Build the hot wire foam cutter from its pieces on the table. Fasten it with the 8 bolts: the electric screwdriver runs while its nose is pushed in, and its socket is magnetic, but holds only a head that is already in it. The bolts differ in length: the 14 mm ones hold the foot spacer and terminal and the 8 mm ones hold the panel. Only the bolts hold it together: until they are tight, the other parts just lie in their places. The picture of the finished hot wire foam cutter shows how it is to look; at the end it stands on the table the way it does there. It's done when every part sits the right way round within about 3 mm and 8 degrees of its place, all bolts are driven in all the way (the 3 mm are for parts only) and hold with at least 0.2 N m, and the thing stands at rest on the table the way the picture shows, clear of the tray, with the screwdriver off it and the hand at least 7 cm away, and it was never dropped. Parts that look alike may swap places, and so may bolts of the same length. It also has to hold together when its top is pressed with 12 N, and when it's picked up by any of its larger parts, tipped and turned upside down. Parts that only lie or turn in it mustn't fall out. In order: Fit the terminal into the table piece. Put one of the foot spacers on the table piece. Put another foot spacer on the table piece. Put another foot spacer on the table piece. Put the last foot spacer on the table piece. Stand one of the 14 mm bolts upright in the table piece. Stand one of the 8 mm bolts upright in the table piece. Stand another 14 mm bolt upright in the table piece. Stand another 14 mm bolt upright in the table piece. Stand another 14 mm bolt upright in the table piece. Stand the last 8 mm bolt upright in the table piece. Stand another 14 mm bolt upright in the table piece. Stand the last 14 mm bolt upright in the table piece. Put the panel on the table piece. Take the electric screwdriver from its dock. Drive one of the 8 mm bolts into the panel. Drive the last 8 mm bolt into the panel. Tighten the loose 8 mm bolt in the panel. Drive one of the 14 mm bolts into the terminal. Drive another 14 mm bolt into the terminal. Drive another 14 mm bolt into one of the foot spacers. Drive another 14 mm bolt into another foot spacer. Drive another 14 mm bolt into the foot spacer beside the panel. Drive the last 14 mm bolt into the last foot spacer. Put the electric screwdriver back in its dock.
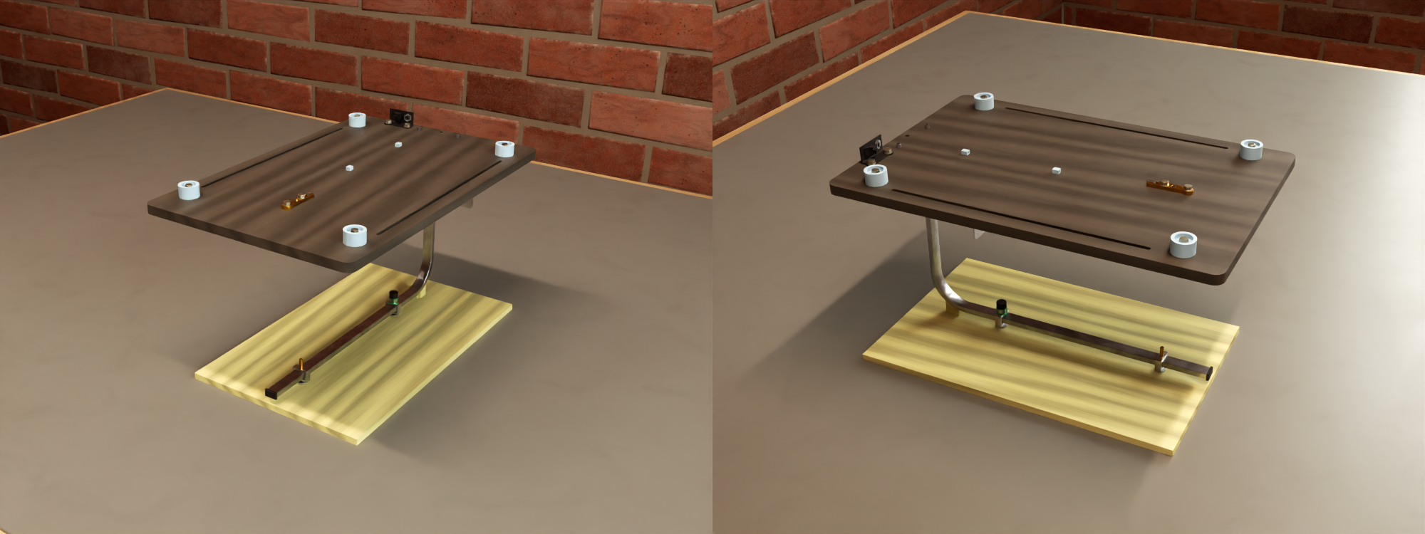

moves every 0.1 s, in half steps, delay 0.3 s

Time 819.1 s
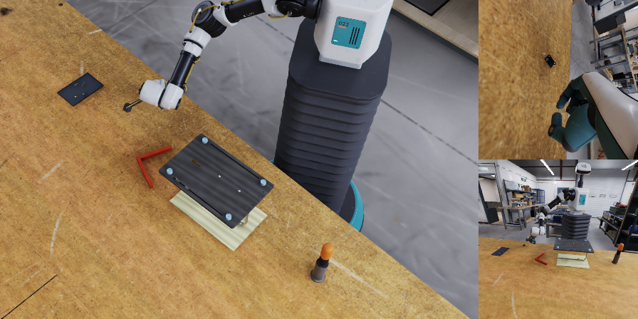C555 R449914605534593514460500592001t518535607i518558608m506544574r490540566l479539560e494833629

hold
hold
hold
hold
hold
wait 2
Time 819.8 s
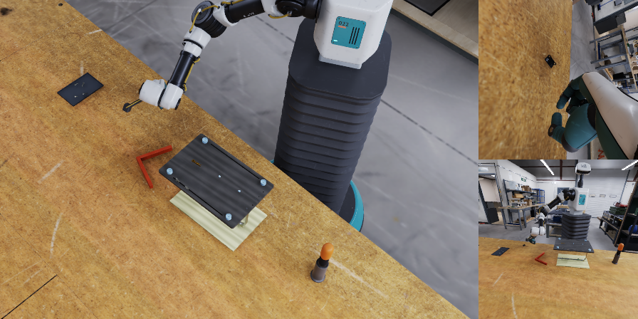C555 R449915606534593514460501592001t518535607i518558608m506544574r490540566l479539560e494833629

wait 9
R495496509500506504500
R485498526499514510500
R476500541498522516500
R471500549498528520500
R469500550498530522500
R467502548498530522500
R467502548499530524500
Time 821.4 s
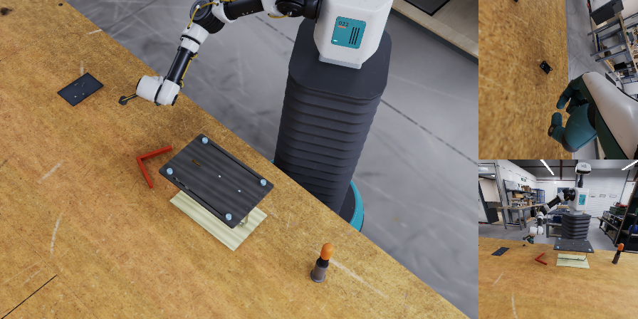C555 R445915611528595510470499595001t518535607i518558608m506544574r490540566l479539560e492830630

R469500546499530524500
R472500543498528522500
R476500539498524520500
R481504530498518516500
R488508519499512510500
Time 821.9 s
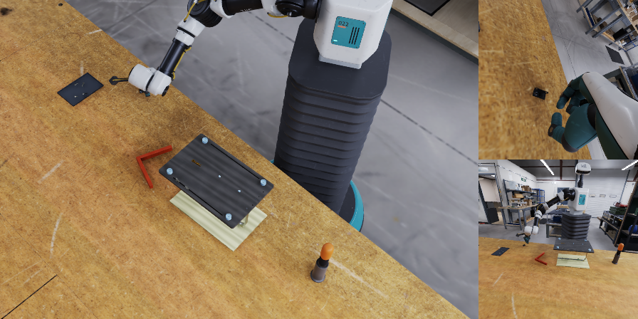C555 R435917623510599503497497600001t518535607i518558608m506544574r490540566l479539560e490826632

R497512508501506506500
R502512502
R504508500
hold
hold
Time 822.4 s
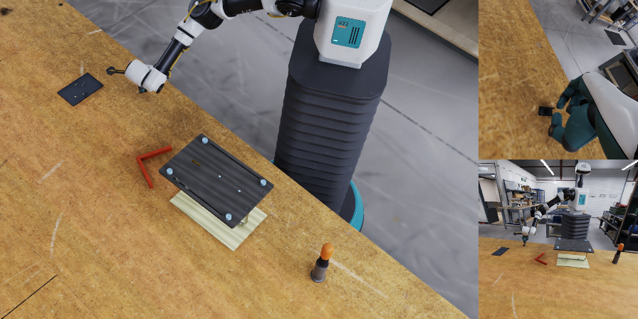C555 R431920629501600502509498600001t518535607i518558608m506544574r490540566l479539560e491827632

hold
R502496500
hold
hold
hold
hold
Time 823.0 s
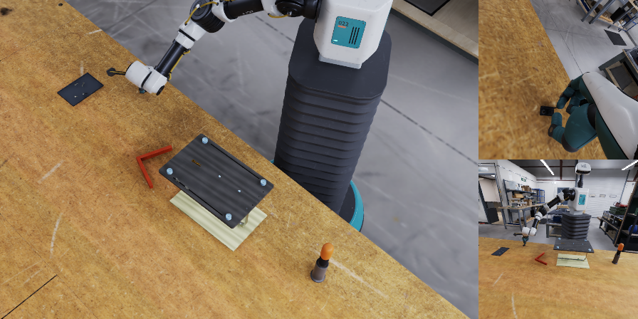C555 R431921629500600502509498600001t518535607i518558608m506544574r490540566l479539560e492830631

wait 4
R504494500500498500500
R502496500500486500500
R500498500500472500500
R500500502500464500500
R502500504500462500500
R502502504498462502500
R500502502498462502500
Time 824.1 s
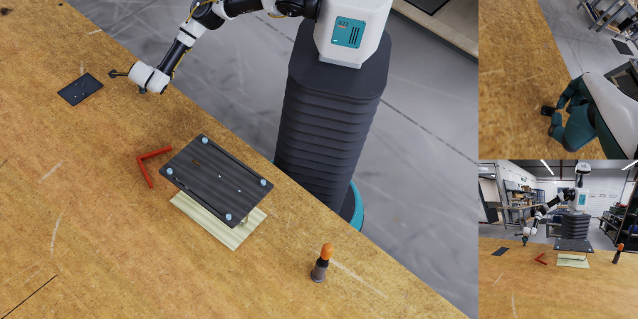C555 R430922629500600502497498600001t518535607i518558608m506544574r490540566l479539560e493829633

R500500500500462500500
R500500500500462500500
R500502500500462500500
R500502502500464500500
R502502502500464500500
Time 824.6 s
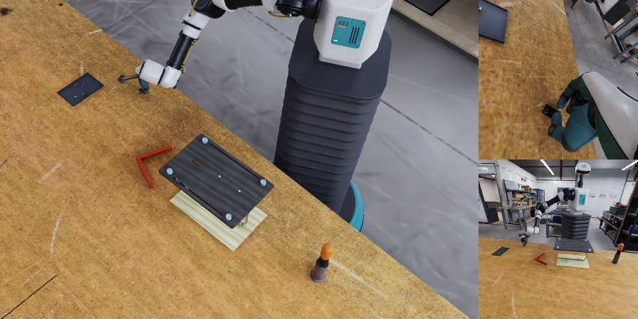C555 R430923630500600501464498593001t518535607i518558608m506544574r490540566l479539560e493824640

R500500504500462500500
R498500502500462500500
R498500502498462500500
R500500502498462500500
R500500502500462502500
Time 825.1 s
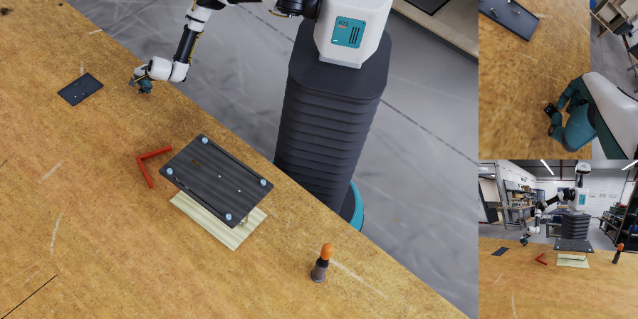C555 R430925631499600501436499577001t518535607i518558608m506544574r490540566l479539560e494820645

R498500502500462502500
R498502502500466500500
R500504502500478500500
R502508500
R502508498
